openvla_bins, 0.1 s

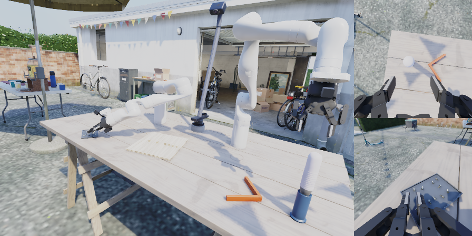R -522 75 1147, -88 42 24, 14 -27 95, 14. L 431 35 588, -22 97 -3, -87 -18 46, 71. Camera 466, 6 -96 -27

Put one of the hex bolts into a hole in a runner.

125 129 128 128 128 128 41 128 128 128 128 128 128 211
